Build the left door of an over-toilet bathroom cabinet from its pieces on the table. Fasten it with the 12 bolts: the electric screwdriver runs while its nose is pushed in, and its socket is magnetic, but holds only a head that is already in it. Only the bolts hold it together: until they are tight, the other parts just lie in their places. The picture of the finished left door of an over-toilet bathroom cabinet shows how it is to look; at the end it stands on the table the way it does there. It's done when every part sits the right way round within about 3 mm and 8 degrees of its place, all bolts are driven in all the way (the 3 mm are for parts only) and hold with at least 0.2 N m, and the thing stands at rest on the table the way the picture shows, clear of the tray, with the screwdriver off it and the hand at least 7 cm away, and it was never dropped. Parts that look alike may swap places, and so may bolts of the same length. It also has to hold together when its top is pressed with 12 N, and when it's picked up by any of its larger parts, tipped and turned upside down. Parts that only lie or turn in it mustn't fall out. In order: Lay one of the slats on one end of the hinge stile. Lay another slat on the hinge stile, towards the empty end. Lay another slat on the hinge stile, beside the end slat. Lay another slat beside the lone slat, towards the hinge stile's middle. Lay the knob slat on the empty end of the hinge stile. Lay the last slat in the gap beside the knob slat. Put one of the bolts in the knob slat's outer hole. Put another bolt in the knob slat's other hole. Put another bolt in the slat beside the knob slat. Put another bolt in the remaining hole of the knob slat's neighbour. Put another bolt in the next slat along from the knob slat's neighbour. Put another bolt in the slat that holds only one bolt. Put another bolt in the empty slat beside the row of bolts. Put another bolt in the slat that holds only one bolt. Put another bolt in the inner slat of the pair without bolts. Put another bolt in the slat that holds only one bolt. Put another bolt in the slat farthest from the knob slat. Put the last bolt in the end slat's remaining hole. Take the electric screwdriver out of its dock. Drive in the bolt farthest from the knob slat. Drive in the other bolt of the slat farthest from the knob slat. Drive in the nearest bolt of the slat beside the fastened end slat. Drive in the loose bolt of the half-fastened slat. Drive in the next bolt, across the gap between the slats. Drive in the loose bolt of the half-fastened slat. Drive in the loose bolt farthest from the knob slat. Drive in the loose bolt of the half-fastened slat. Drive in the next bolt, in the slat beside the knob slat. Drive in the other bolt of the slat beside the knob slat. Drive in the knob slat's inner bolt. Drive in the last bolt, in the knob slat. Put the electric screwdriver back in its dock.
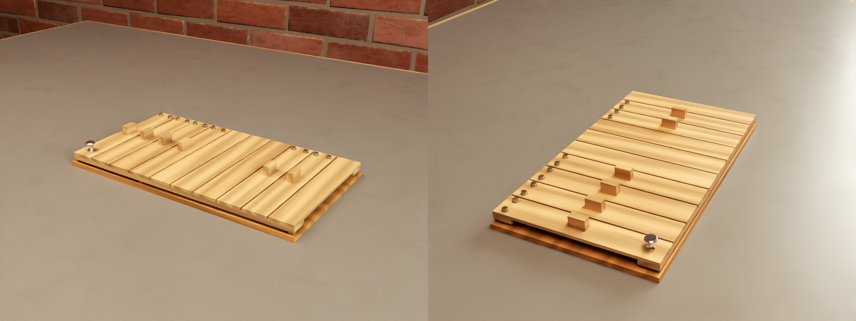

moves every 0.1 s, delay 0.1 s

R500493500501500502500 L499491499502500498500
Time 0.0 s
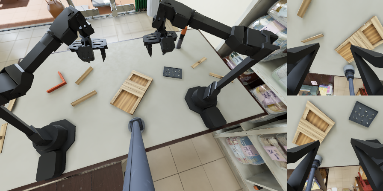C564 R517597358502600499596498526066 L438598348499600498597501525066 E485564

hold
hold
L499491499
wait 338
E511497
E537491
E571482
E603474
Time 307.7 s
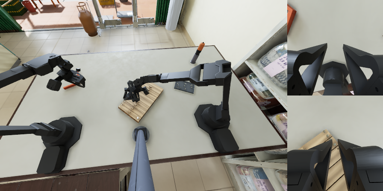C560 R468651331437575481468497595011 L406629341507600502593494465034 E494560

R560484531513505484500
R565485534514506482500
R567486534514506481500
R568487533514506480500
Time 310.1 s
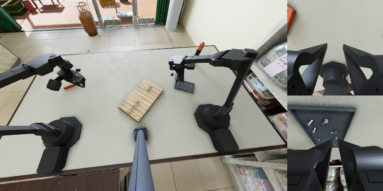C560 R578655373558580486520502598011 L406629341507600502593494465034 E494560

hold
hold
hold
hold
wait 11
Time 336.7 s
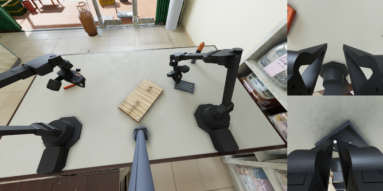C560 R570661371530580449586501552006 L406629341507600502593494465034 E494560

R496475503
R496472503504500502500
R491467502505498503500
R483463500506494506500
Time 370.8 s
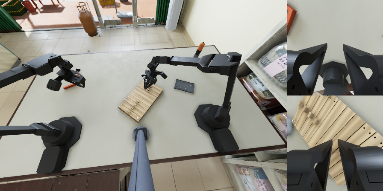C560 R506650352472588461481535592011 L406629341507600502593494465034 E494560

R571487529494535472500
R572487529494536472500
R572488530494537472500
R572489530494538472500
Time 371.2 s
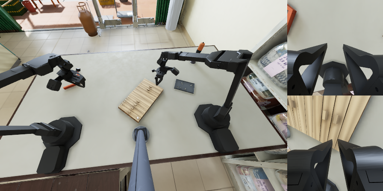C560 R528649360487591461529541586011 L406629341507600502593494465034 E494560

R571492529493539471500
R571495528492540470500
R571498527491540470500
R570501527490539470500
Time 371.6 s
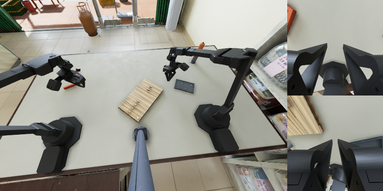C560 R551649369499589455574531560011 L406629341507600502593494465034 E494560

R563503526491535474500
R554506523493530478500
R538509517495521485500
R522511512498513492500
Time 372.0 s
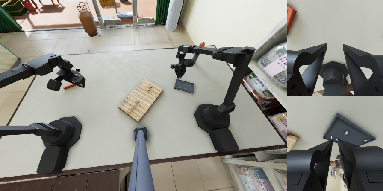C560 R572651376506582443597508522011 L406629341507600502593494465034 E494560

R510509507
R503505505
R501502504
hold
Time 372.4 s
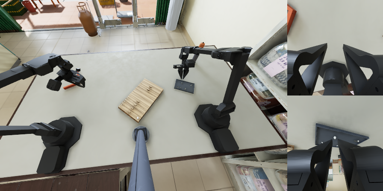C560 R577655378506580440599502512011 L406629341507600502593494465034 E494560

hold
hold
hold
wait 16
R500496496502501500500
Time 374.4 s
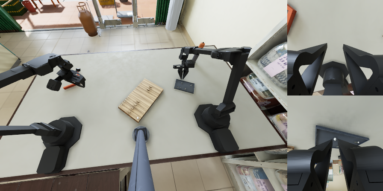C560 R577656378506580441599502512011 L406629341507600502594494465034 E494560

R498496490503501501500
R498498486504501501500
R497498487
R497503490503500501500
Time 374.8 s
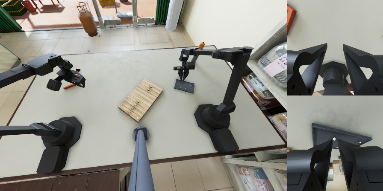C560 R578658375505580441599502511011 L406629341507600502594494465034 E494560

R497508493501500501500
R498507497500500501500
R498505498
R498502499
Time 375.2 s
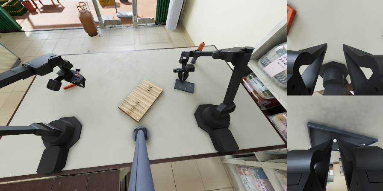C560 R578661372505581441599502511011 L406629341507600502594494465034 E494560

hold
R498499500501499501489
hold
hold
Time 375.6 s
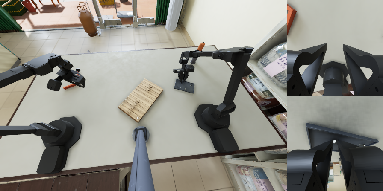C560 R578661372505580441599501511006 L406629341507600502594494465034 E494560

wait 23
R496496501
R496490502502500501500
R496485503503500501500
R496481503
R496476504
